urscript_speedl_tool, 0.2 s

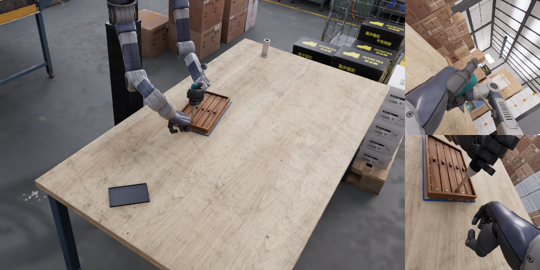R -29 1053 1329, 0 100 0, 88 0 47, 4, tips 18 33 106, 18 61 108, 6 44 75, -10 40 66, -21 39 60. L -14 901 1422, -75 -26 -61, -65 11 76, 0, tips 65 -96 78, 21 -37 81, 5 -29 69, -11 -27 64, -29 -45 74. Base. Camera 1115, 4 62 78, 100 -7 0

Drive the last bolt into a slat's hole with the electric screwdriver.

speedl(in_tool([0.000, 0.000, 0.000, 0.00, 0.00, 0.00]), a=5) # right
rq_move(244) # right
set_thumb([0.000, 0.000, 0.000]) # right
set_index([0.000, 0.000, 0.000]) # right
set_middle([0.000, 0.000, 0.000]) # right
set_ring([0.000, 0.000, 0.000]) # right
set_little([0.000, 0.000, 0.000]) # right
speedl(in_tool([-0.005, 0.000, -0.001, 0.00, 0.00, 0.00]), a=5) # left
rq_move(255) # left
set_thumb([0.000, 0.000, 0.000]) # left
set_index([0.000, 0.000, 0.000]) # left
set_middle([0.000, 0.000, 0.000]) # left
set_ring([0.000, 0.000, 0.000]) # left
set_little([0.000, 0.000, 0.000]) # left
set_base([0.000, 0.000, 0.00])
